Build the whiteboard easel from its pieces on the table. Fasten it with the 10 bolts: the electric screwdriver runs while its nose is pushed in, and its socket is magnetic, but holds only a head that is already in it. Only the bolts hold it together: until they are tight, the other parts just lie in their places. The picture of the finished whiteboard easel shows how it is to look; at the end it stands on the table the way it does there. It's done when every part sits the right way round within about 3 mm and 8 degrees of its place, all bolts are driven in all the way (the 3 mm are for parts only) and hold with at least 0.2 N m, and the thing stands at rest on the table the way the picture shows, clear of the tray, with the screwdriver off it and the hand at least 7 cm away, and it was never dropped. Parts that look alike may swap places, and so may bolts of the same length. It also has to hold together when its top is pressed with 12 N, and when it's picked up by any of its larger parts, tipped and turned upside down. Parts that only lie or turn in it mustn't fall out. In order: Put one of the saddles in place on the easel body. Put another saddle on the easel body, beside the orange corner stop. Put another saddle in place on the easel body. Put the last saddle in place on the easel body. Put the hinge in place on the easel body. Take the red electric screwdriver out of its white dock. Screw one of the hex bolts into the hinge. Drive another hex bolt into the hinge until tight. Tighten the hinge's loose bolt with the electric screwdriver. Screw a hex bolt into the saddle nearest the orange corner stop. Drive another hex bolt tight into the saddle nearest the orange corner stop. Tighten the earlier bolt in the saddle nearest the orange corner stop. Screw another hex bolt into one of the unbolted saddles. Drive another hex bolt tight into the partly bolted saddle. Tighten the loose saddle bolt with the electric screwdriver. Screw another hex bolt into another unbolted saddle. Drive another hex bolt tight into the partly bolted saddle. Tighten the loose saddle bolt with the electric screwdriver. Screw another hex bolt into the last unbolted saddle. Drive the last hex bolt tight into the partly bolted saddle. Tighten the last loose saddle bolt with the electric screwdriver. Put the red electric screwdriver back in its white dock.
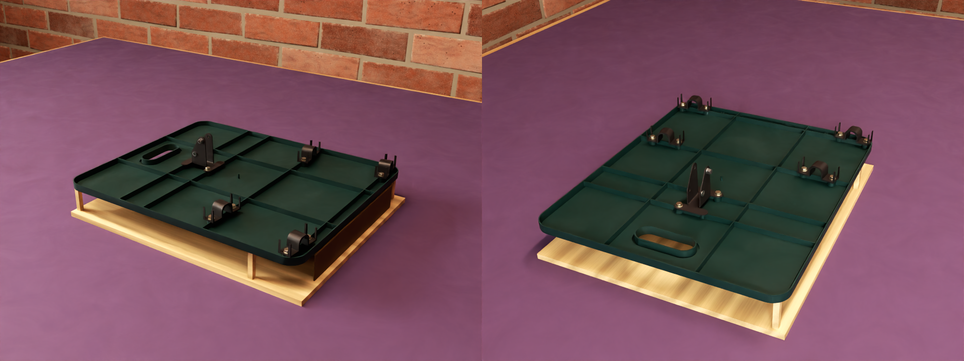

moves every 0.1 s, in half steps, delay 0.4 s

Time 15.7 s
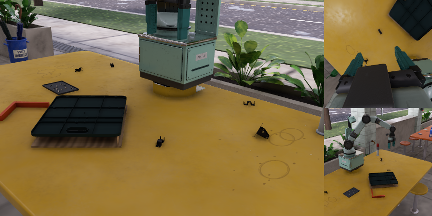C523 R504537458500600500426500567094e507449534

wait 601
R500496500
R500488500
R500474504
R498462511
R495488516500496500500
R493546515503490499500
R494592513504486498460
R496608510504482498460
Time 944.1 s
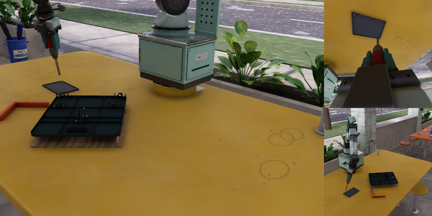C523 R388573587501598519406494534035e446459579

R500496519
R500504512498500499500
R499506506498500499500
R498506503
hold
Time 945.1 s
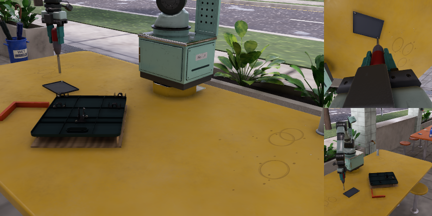C523 R388573598500600499406500535035e447458597

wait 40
R502502501
R503512502
R505524503
R504530505
R504528505
R503524502
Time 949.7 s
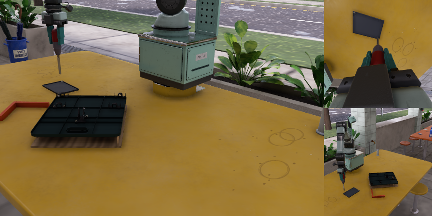C523 R388575598500600499406500535035e446458597

R503514499
R501510498
R500506500
R499504502
R501502498500506500500
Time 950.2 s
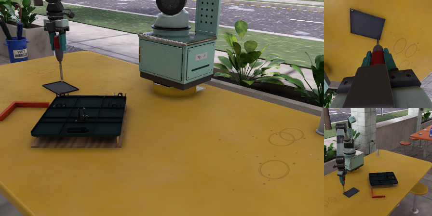C523 R389582599500600499406500535035e443462598

R503500492500516500500
R501500487500526500500
R499500486500536500500
R498500492500544500500
R497500501498546499500
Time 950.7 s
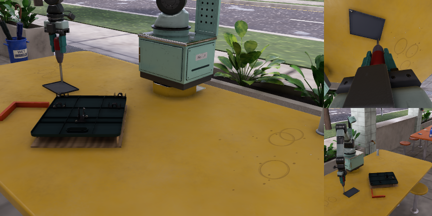C523 R389583598499600499409500540035e443462597

R496500507498540499500
R495500511500534500500
R496498510502524501500
R499496506
R499492497502500501500
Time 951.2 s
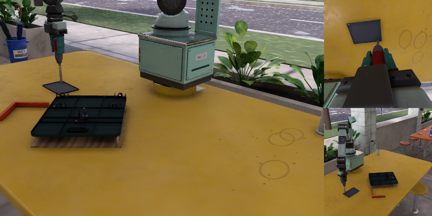C523 R388583597499600499430501571035e442462593

R501486491504494500500
R501486479513486498500
R500492462525474497500
R499500448536464494500
R501508442544456490500
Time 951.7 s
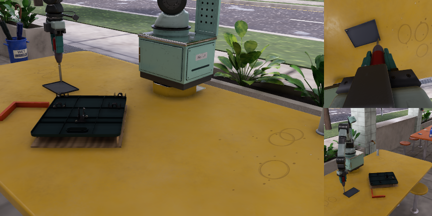C523 R388581597499600501437499577035e442462590

R501514437547452484500
R498518435549452481500
R498522438549454478500
R499530441549456474500
R500534446548460471500
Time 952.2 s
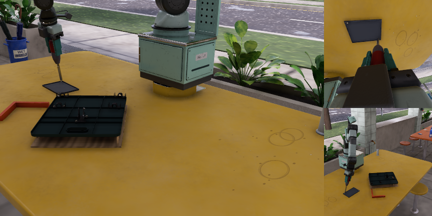C523 R388582584501594533414484548035e443467564

R499538452546462467500
R498536461542468467500
R498532468534478472500
R499524476524484480500
R499516486518488485500
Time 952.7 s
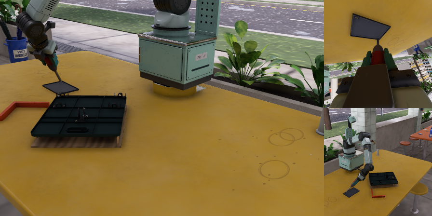C523 R388590569501570571400496506035e442489538

R499512490514492490500
R500510493509496494500
R499506494506498494500
R499504497505498496500
R498504499
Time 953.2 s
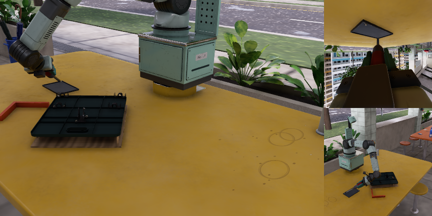C523 R388597563501552585401515492035e441507531

R499504497
R501502498
R500500500
hold
hold
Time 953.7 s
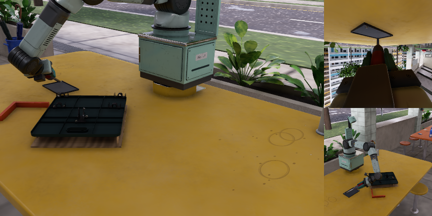C523 R387598562502550587402518491035e440511531

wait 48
R502500504
R502500508
R502500513
R501502514
R499504516
R501504514
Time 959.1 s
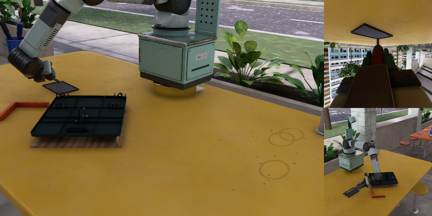C523 R388599563502550587402518491035e440511531

R500504512
R500502507
R501500506
R501498503
R500498504
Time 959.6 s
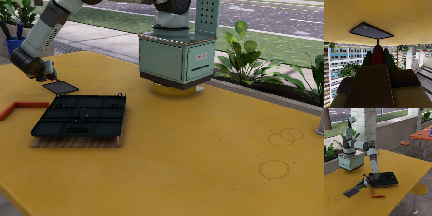C523 R388600567502550587402518491035e440510532

R499500506
hold
R499500502500498496500
R499500502501490484500
R500500500500484474500
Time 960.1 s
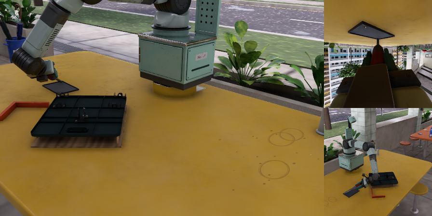C523 R388600568502550587402518491035e439510532

R500498500498482468500
R499498502499482467500
R499500502499482467500
R500500500501482468500
R500500500500482469500
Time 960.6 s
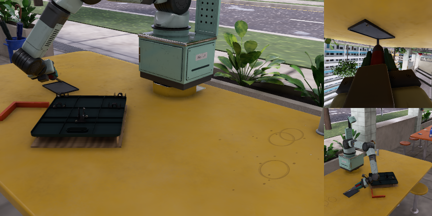C523 R388600569502549587406531484035e438510534

R500498500500486477500
R499498502500500500500
R500498500501512522500
R500500500502518532500
R500500500501518533500
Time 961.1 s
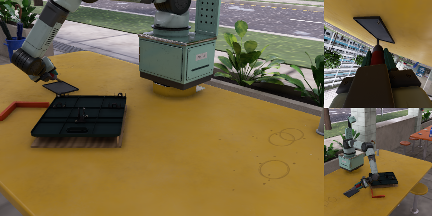C523 R388600569502549587424557470035e437510536

R500498500501518533500
R500498500501518533500
R502500501501518533500
R502500501502518532500
R500500500502518532500
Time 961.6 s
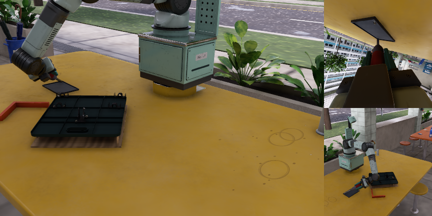C523 R388600569502550587410539479035e438510534

R500500500501518533500
R500500500501518533500
R500500500500518531500
R500498500499518532500
R501498498499518532500
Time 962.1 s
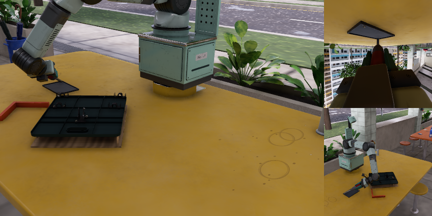C523 R388600569501549587401510496035e440511531

R501500498500518531500
R498502499501514524500
R499504497505502503500
R499506497508492484500
R500508496509486475500
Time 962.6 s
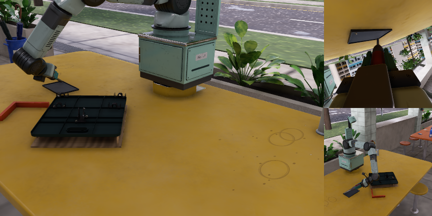C523 R388600569501549587403480513035e442512529

R499508497508486472500
R499508497508488472500
R499508497508488472500
R499504497505488473500
R499500497501488475500
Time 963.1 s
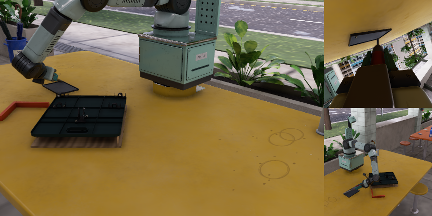C523 R388602568501544590401485508035e441517528

R499498497
R500496493500498496500
R500494488
R499492486
R501490484497500501500
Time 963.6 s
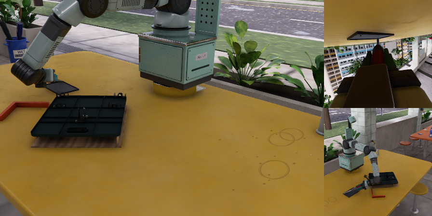C523 R388603567501540592400509497035e440520530

R500490481
R499492483497500501500
R499494486497500501500
R500496488
R501498491
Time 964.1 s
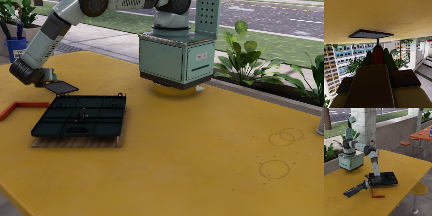C523 R388601564501542591400510497035e441519529

hold
hold
hold
hold
hold
